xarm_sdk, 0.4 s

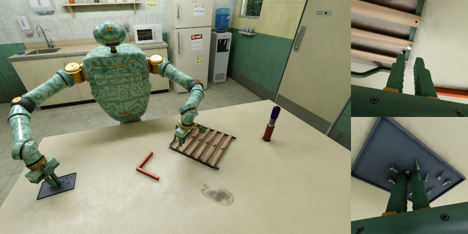R 583 -342 17, 13 20 -97, -84 54 0, 9. L 549 279 82, -14 -12 -98, 67 -75 0, 15. Base. Camera 1193 99 692, -81 19 -55, 25 97 -3
right.set_servo_cartesian([583.2, -341.7, 17.1, 179.9, 14.0, -122.9])
right.set_gripper_position(67)
left.set_servo_cartesian([548.6, 278.7, 82.1, -180.0, 10.8, 41.7])
left.set_gripper_position(118)
base.move(0.0, 0.0, 0.0)

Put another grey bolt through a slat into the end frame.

right.set_servo_cartesian([583.6, -341.5, 16.4, 179.8, 13.9, -122.9])
right.set_gripper_position(44)
left.set_servo_cartesian([548.7, 278.5, 81.8, -180.0, 10.8, 41.7])
base.move(0.0, -0.2, 0.0)
